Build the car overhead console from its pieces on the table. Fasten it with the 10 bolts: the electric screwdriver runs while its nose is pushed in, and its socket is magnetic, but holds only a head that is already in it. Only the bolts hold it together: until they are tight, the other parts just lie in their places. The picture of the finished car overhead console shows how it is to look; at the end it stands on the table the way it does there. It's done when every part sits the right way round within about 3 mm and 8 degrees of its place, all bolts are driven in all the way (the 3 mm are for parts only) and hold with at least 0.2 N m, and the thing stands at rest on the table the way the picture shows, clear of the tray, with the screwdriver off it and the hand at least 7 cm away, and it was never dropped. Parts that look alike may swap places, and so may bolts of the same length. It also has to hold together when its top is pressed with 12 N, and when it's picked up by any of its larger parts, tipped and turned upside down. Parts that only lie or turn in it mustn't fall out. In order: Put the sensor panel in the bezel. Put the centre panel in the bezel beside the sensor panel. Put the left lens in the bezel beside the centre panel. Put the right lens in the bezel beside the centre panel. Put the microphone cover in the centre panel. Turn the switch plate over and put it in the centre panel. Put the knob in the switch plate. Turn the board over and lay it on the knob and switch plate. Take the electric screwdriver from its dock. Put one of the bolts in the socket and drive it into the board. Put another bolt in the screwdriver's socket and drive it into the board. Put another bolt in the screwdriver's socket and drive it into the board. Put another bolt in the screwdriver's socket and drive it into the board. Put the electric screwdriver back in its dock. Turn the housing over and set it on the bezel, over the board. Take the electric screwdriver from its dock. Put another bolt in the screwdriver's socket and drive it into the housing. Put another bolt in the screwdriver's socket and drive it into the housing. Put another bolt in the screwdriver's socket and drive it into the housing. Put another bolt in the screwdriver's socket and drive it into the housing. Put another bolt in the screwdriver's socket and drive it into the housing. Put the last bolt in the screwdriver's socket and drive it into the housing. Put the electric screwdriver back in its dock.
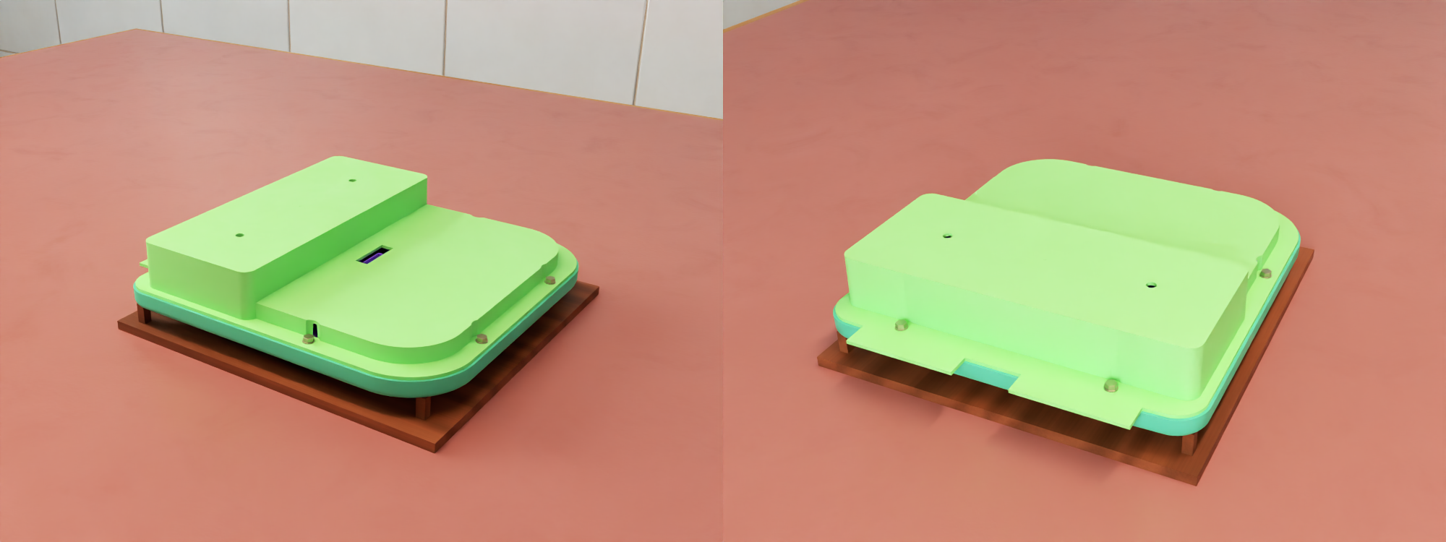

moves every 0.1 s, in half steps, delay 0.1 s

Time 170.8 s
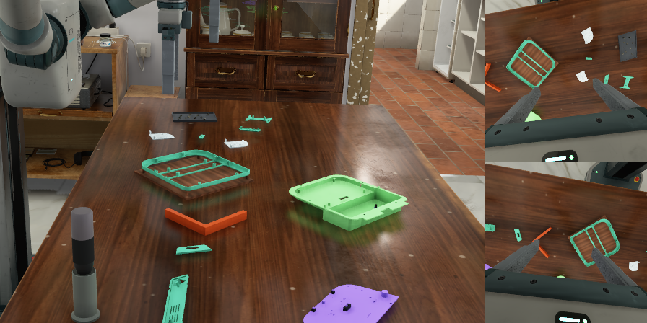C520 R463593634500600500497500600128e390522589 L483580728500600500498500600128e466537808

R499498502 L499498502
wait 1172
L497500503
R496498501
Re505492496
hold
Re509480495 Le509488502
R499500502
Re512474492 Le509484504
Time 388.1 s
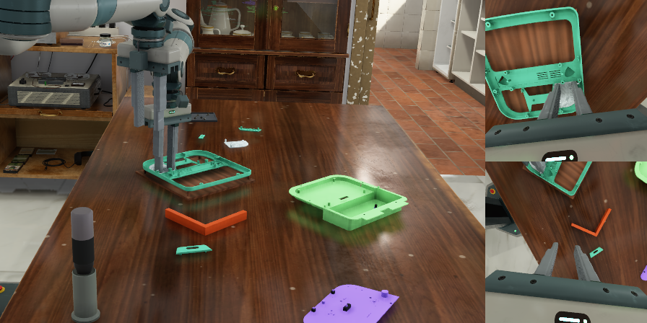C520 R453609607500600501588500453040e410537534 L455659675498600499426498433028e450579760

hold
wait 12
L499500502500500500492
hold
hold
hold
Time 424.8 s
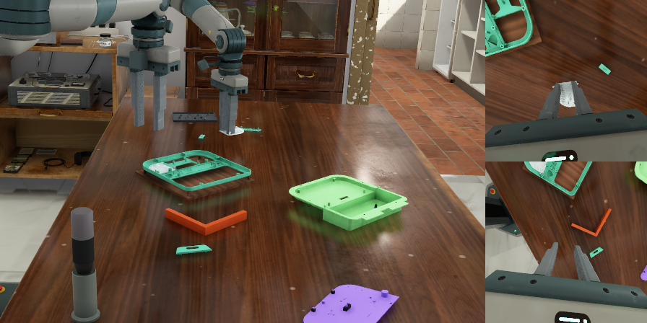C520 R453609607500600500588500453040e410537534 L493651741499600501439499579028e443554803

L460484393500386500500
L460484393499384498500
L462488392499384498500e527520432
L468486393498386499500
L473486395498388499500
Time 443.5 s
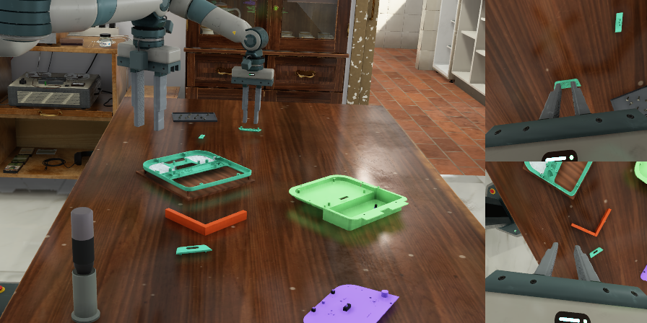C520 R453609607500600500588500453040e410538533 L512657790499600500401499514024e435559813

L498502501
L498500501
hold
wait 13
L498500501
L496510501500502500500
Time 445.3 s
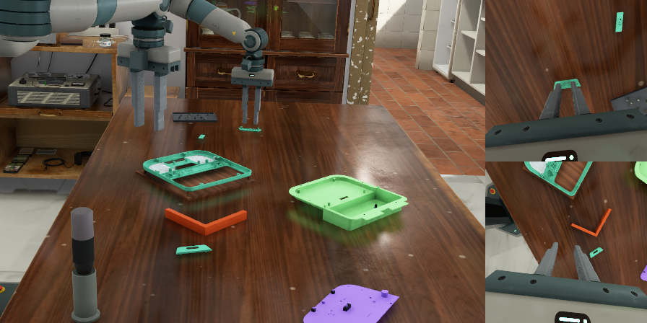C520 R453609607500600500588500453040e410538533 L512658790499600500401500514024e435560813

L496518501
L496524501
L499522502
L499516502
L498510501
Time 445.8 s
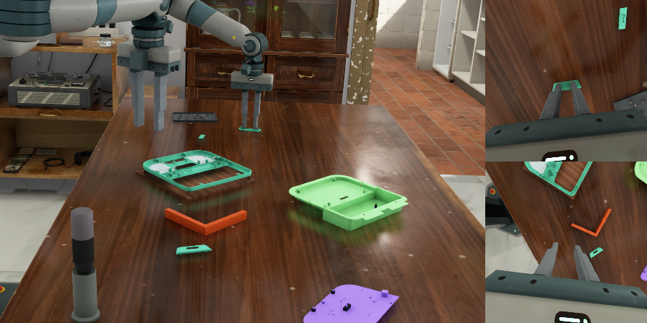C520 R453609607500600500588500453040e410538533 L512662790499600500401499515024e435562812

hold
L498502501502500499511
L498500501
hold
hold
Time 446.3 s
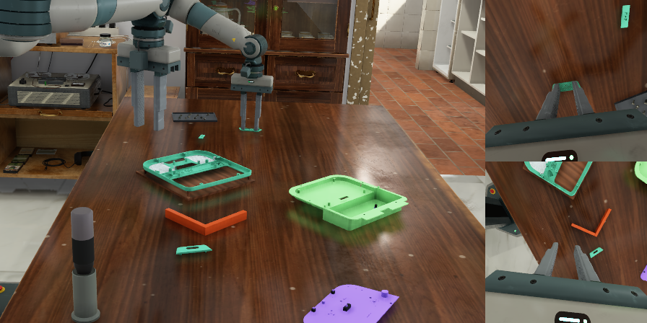C520 R453609607500600500588500453040e410538533 L512663790499600501401499515031e435562811

hold
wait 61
L498494501
L496476501
L493454498500498500500
L484434480500494500500
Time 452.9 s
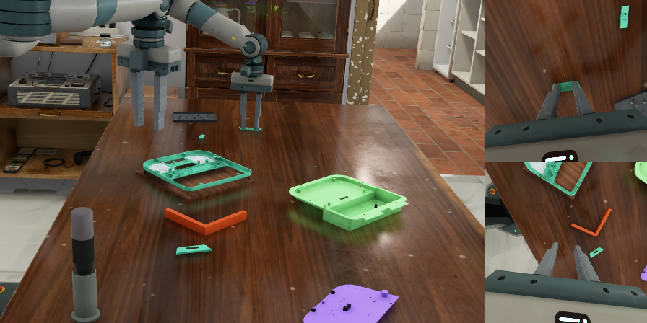C520 R453609607500600500588500453040e410538533 L511661790499600501401499515031e435562811

L474428458499488498500
L457444427500482500500
L444466404498476501500
L438484389498472501500
L434490381498470501500
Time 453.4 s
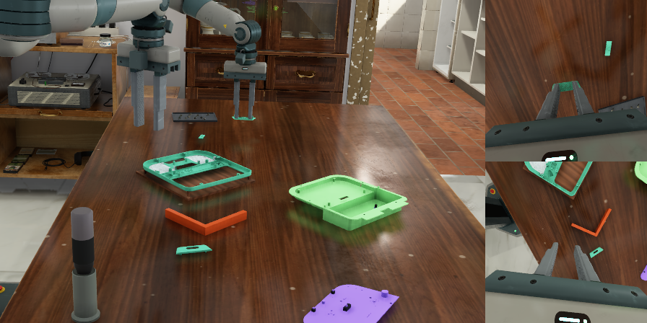C520 R453609607500600500588500453040e410538533 L504650778500600501400500504031e433556816

L436492381500470500500
L436492383498470501500
L437490387498472501500e523504471
L438490391498472501500
L438492389498472501500
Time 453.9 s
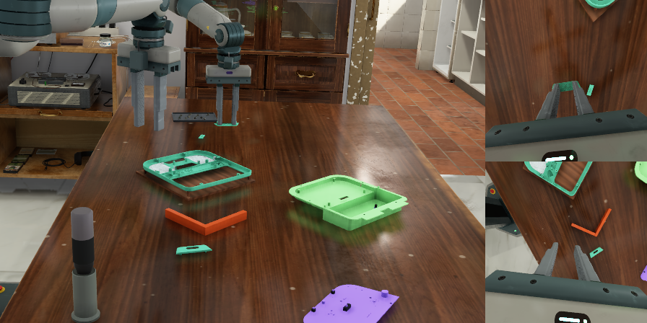C520 R453609607500600500588500453040e410538534 L492649754500600500402500482031e435557814

L436494389500470500500
L438494389500470500500
L439492392500470500500
L439492392498470501500
L438490391498470501500
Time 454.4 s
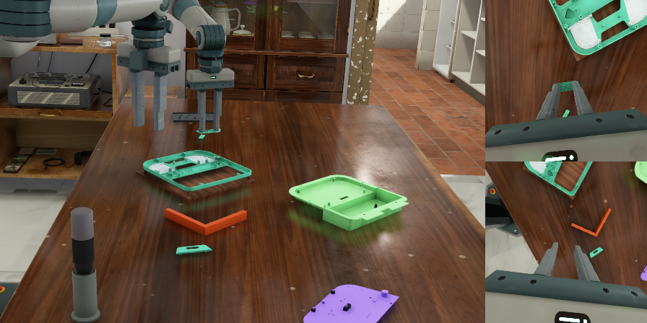C520 R453609607500600500588500453040e410538534 L480648731500600501408501462031e441559805

L435490387498472501500
L435490385498472501500e536518419
L435488385498472501500
L436490391500472500500
L445500405500474500500
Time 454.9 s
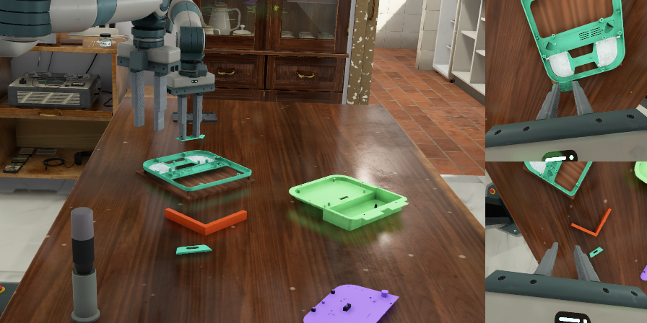C520 R453609607500600500588500453040e410538534 L467646707500600500417500444031e448563790

L454514426500480500500
L473528456
L486534481
L495530497
L498518501
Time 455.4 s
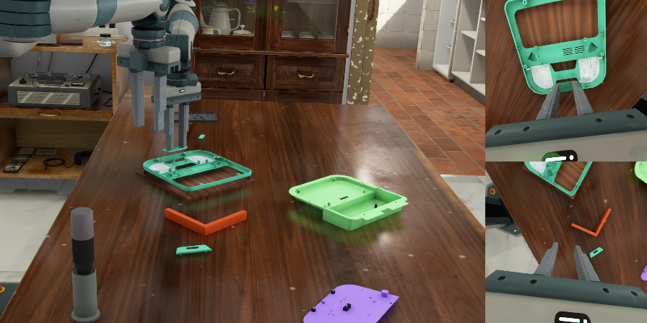C520 R453609606500600501588500453040e410538534 L460650695500600500424500435031e451569778

L498510501
L498506501
hold
L497502503
hold
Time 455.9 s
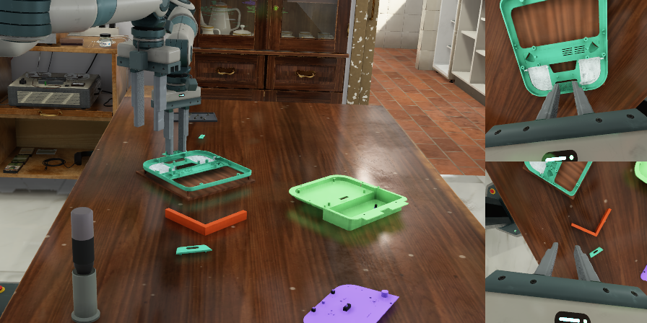C520 R453609606500600501588500453040e410538534 L460652694500600500424500435031e450571778

hold
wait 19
L497502503501498502500
L493512506503498503500
L492520508504498505500
L491522507
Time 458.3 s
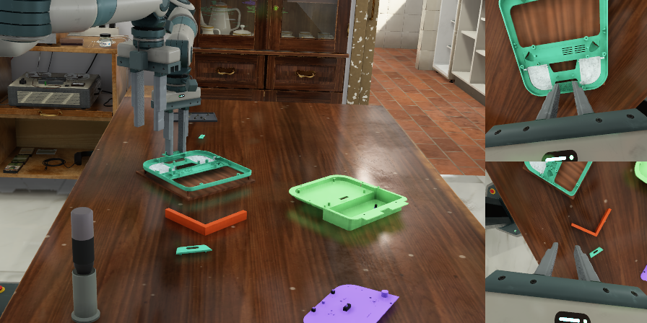C520 R453609607500600501588500453040e410538534 L460653695499600501424500434031e450571778

L495518504
L496514501
L496510501
L498508501
hold
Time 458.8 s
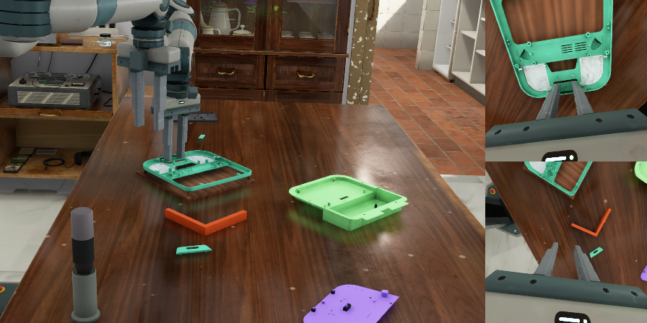C520 R453609607500600501588500453040e410538534 L459657695497600502425499434031e449574777

L500502500
L500502500
hold
L500502500
hold
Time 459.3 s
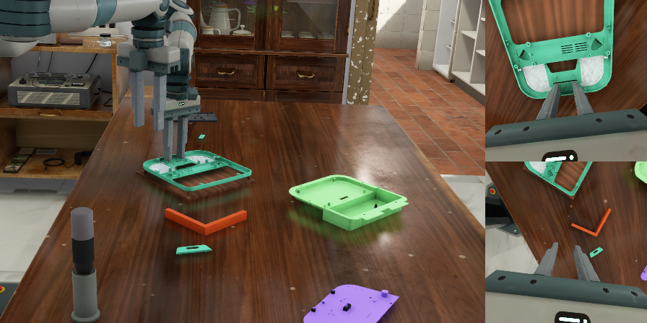C520 R453609607500600501588500453040e410538534 L459658695497600502425499434031e449574776

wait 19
L498500501
L498500499
hold
L498500499498500499500
L499500498497500497500
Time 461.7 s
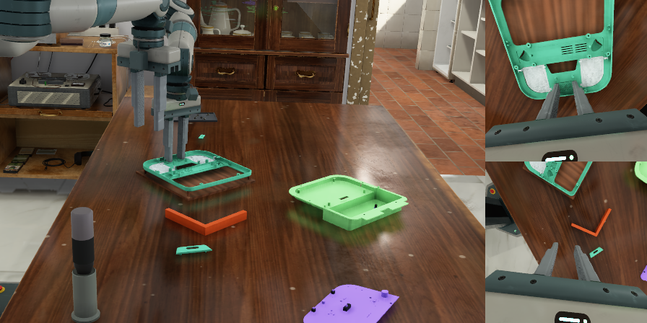C520 R453609607500600501588500453040e410538534 L459658695498600502425500434031e449574776

L500500500495500495500
hold
hold
L498502501498500499500
hold
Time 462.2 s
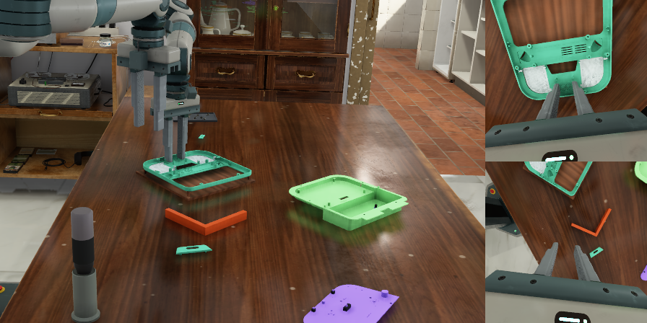C520 R453609607500600501588500453040e410538534 L460658694500600500425500434031e449574777

L498500501
hold
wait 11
L498498501500500500492
hold
hold
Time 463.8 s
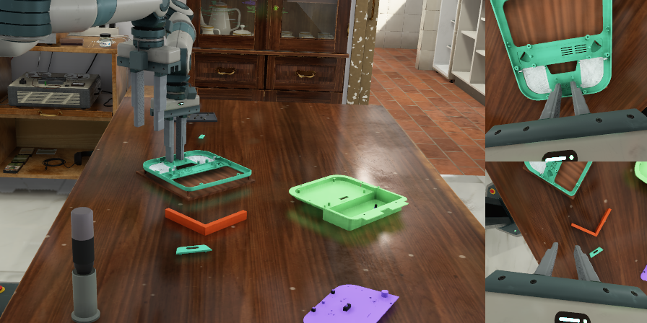C520 R453609607500600501588500453040e410538534 L460658694500600499425499434023e449574778

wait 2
L499500502
L499494502
L497480503
L497466503
L498458501
L500464500
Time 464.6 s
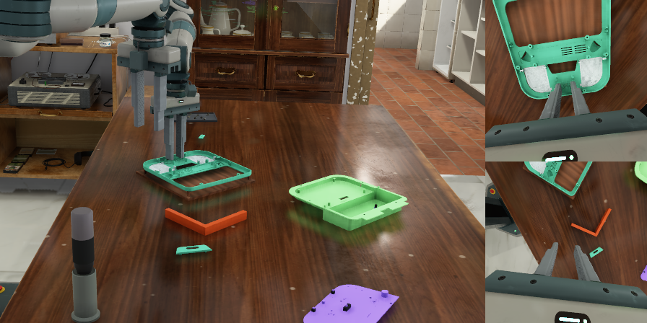C520 R453609607500600501588500453040e410538534 L460656694500600499425500434023e449573778

L500476500
hold
hold
hold
L499498502
hold
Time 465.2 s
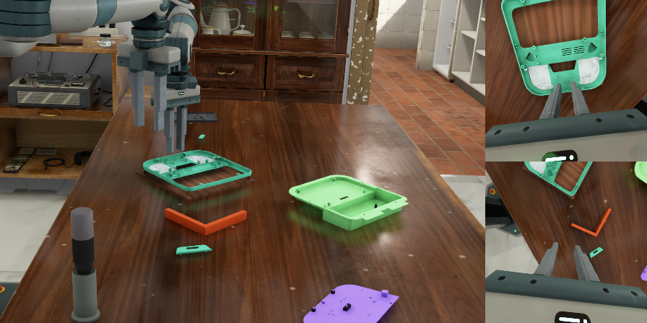C520 R453609607500600501588500453040e410538534 L460651694500600499425500434023e450571778

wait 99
R498500501500498500511 L498494501
R506510490500494500500 L498478501
R514524475500486500531 L497458505
R527542457500476500500 L496436522
R540558443500466500514 L493422543500502500500
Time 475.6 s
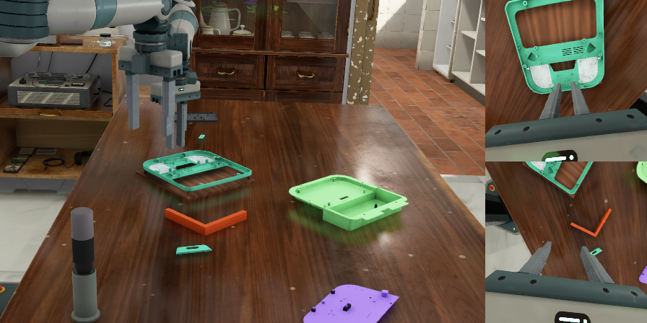C520 R455612604500600501590501457072e409539533 L460647694500600499425499434023e450569778

R550572432499458498500 L489424572500504500500e491444571
R552580425499454498500 L485434594500506500500
R552582419499454498500 L484442613500508500500
R552580417499454498500 L481444619501508502500
R552582417498454499500 L484446623501508502500
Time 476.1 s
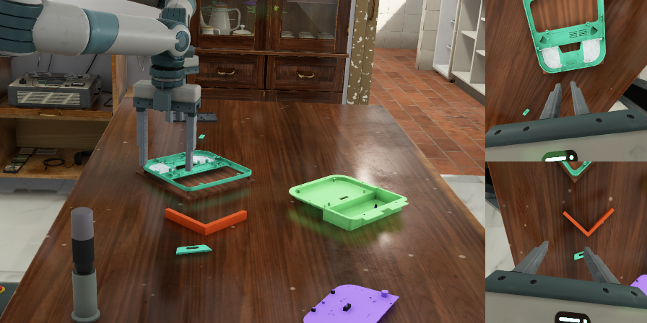C520 R466627590499600501599501486086e406543531 L458633711501600499422500437023e447559793

R550584420498454499500 L486450620501506502500
R550586420499454498500 L485452618501506502500
R551586421499454498500e520524513 L483456617501508502500e430456598
R545582429499460496500 L483454617502508501500
R539574446499468496500 L485452616502508499500
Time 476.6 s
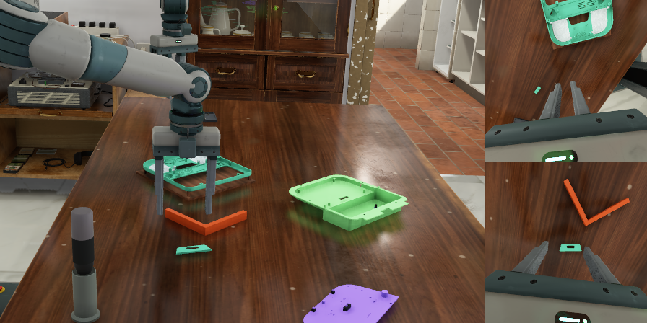C520 R477645573499600501598501519086e407548533 L455623735500600499419499441023e434551816

R526560468499480496500 L485450616502506499500
R515548486499488498500 L484452614500508500500
R505530496 L484456614501506502500
R502518501 L485458610501508502500
L485462594e423472551
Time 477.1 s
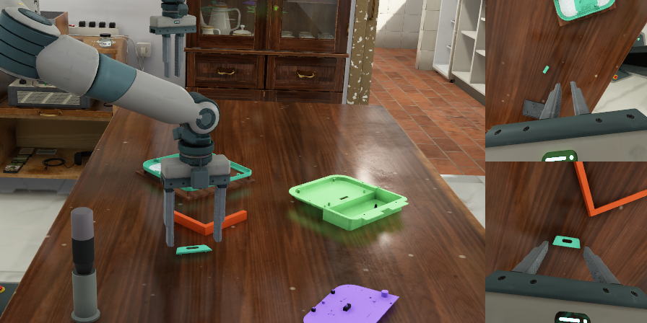C520 R481657567500600501595500531086e410553535 L452614759500600499416499446023e415543834

L489468574
R500500500 L494478545502502499500
L496490522
R498500501
hold
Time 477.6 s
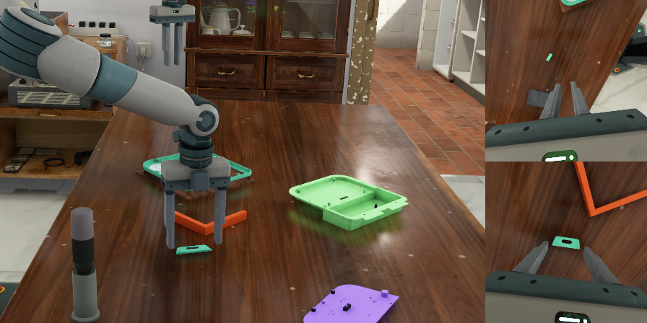C520 R481658567500600501595500531086e411553536 L450609771500600499415500448023e403538842

L498498501500500500500
hold
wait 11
R498502501
R498510499
R499518498
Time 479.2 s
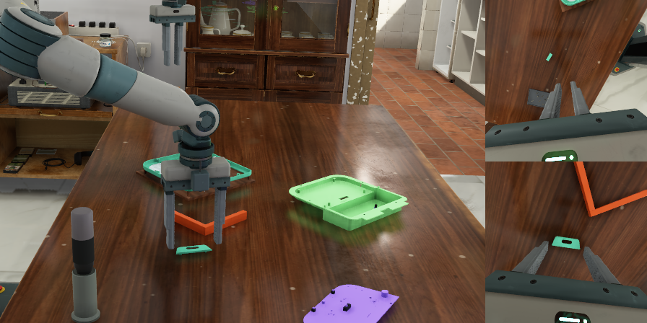C520 R481658567500600501595500531086e411553536 L450609771500600500415500448023e403538842

R499524498502500499500
R498522501
R499516502
R499508502
R498504501
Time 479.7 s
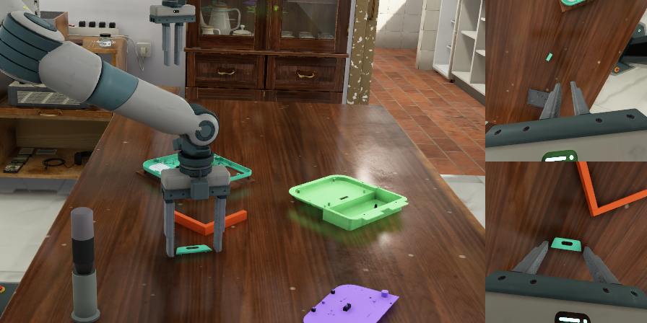C520 R481662567500600501595500531086e411555537 L450609771500600500415500448023e403538842

R496502501
hold
R496500501500500500482
hold
R498498501
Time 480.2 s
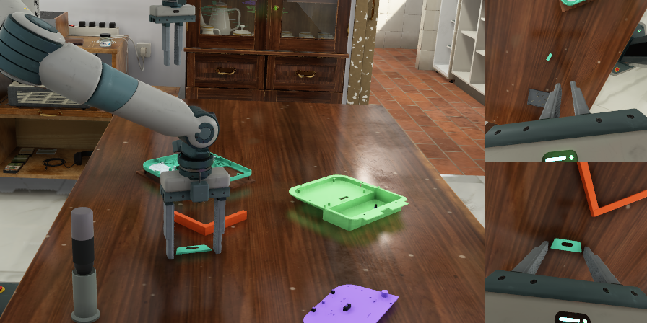C520 R481663567500600501595500531086e412556537 L450609771500600500415500448023e403538842

hold
hold
R498498501500500500494
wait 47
R498486501 L500498492493504498503
R498466501 L503498474482512495500
R496442514504500499500 L508498446464524489494
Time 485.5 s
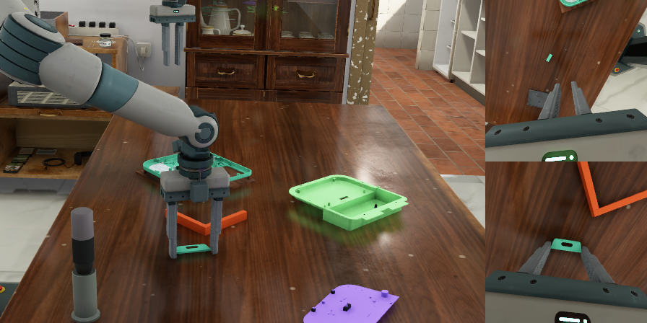C520 R481662567500600501595500531074e412556537 L450609770500600498414499449026e403538842

R492422540512498499500 L513496411444536485500
R489420574522498498500 L517494383426548479500
R487430603535496499500 L520490364412556475500
R486444622541494499500 L525486358408556468500
R485452625543494498500 L528480363411548463500e485554500
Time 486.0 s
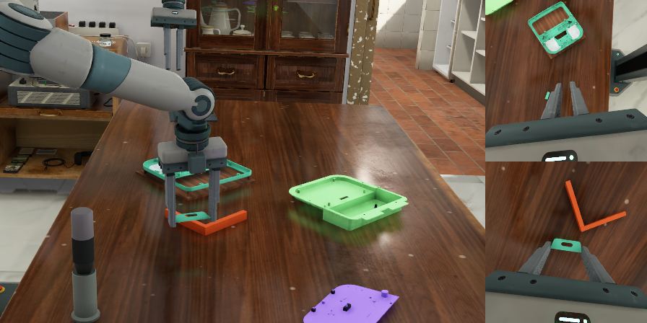C520 R479648579501599514595494532074e408551534 L453608749504589454402494479020e396543845

R484454623543494498500 L529478372414540460503
R483456617541494497500 L526476378419532454500
R480456614541494497500e498504499 L525480383420526452495
R479456612539494497500 L525478387421522449500
R486454612541494497500 L524478392423520449500
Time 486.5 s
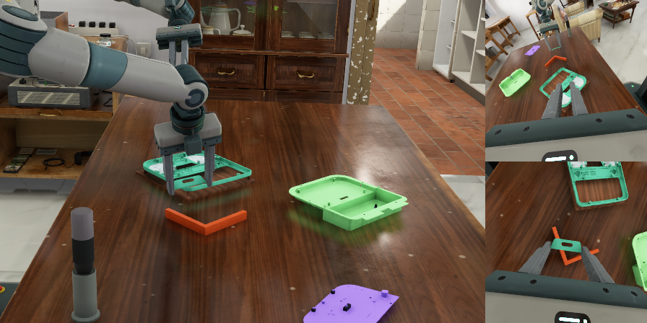C520 R476640604501591542593484533074e406552533 L459604723506546412402520504018e395557843

R489452615543494498500 L521474397426518452500
R490450621545494498500 L514478403439512461500
R490448627547494497500 L508484410455508471500e519622418
R485444633548496495500 L502490427472504483500
R481442634550496494500 L497494445
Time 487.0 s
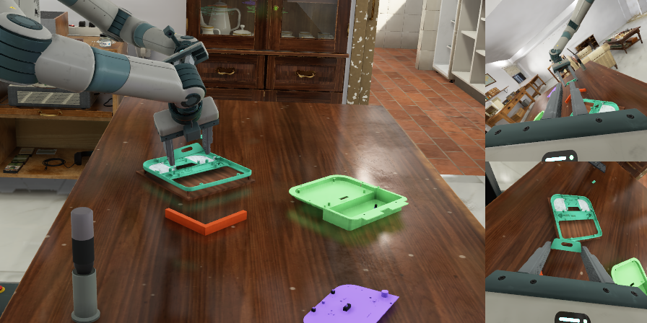C520 R474630628500574567591473530074e407555534 L463600703503503400412548499018e398588829

R479440634550496492500e514544519 L497496466
R479440634550496492500 L497498480
R481442634550498492500
R481442634550498494500 L499498496
R478438631550498494500
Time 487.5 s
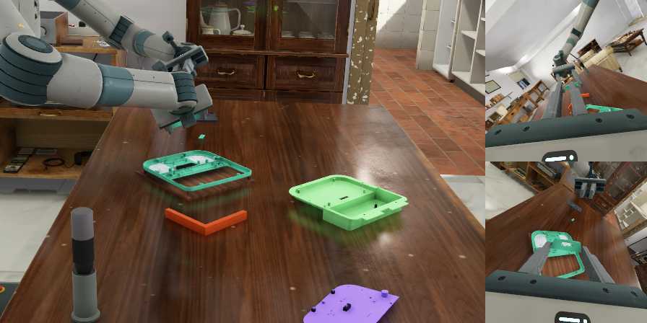C520 R470618656500546589589460521074e410565538 L463600697502500400413550498018e400594824

R476436629548498493500 L498496499
R477436627548498493500
R481442617546498493500e514596565
R484452598540498495500
R489464574530500496500
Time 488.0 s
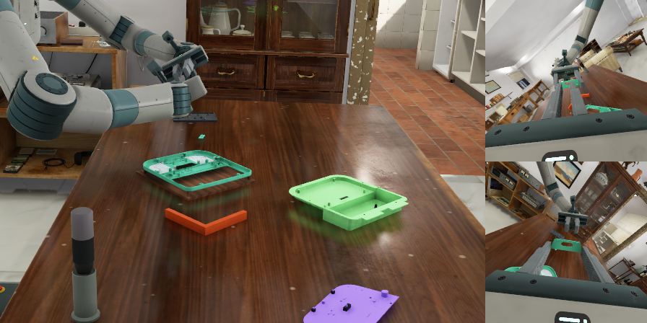C520 R466606682499514599587452508074e413583548 L463600696502500400413550498018e401593823

R491478544518500497500
hold
hold
hold
hold
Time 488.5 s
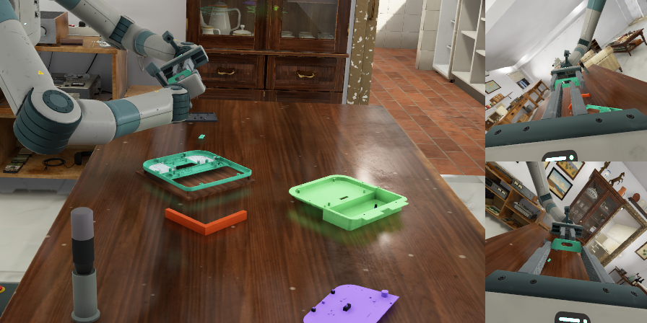C520 R464603690499504600586450502074e413592555 L463600696502500400413550498018e401593823

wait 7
L498500499
L495500491
L493500483500498500500
L495500474
L498500471501496502500
L500500471
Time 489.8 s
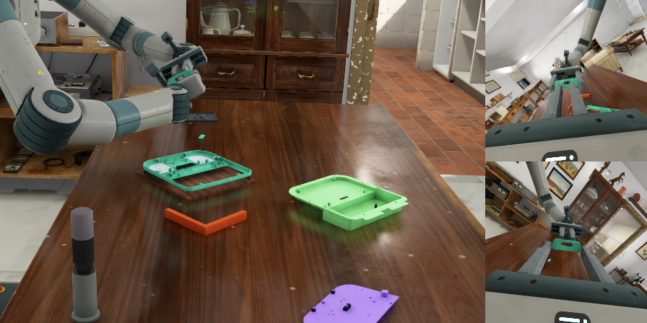C520 R464603690499504600587450502074e413592555 L463600694503500400413550497018e401594823

L500500471
L500498477
L498498486
L498498494
L495500497500500500513
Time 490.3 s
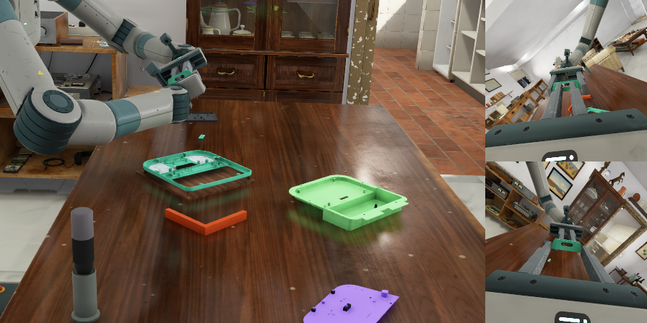C520 R464603690499504600587450502074e413592555 L463600689504500400413549496018e404595820

hold
hold
hold
hold
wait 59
R498498501500500500514
